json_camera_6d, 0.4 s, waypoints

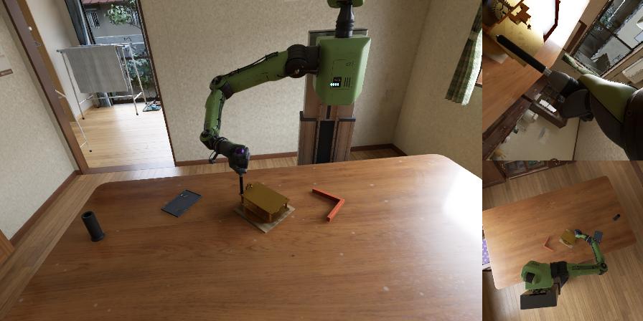R -3 29 843, 7 53 -84, 100 -3 6, 0, tips 35 63 103, 20 37 69, 5 35 68, -10 32 63. Base. Camera 1440, -6 -86 -51
{"arm": {"position": [-0.003, 0.029, 0.843], "rotation": [-0.002, 0.845, 0.534, 0.998, -0.035, 0.058], "gripper": 0.000, "thumb": [0.035, 0.063, 0.103], "index": [0.020, 0.037, 0.069], "middle": [0.005, 0.035, 0.068], "ring": [-0.010, 0.032, 0.063]}, "base": [0.000, 0.000, 0.000]}

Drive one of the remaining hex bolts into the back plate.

{"arm": {"position": [-0.004, 0.031, 0.845], "rotation": [0.001, 0.851, 0.525, 0.998, -0.034, 0.054], "gripper": 0.000, "thumb": [0.034, 0.066, 0.102], "index": [0.021, 0.047, 0.057], "middle": [0.005, 0.047, 0.059], "ring": [-0.011, 0.043, 0.050]}, "base": [0.000, 0.000, 0.000]}
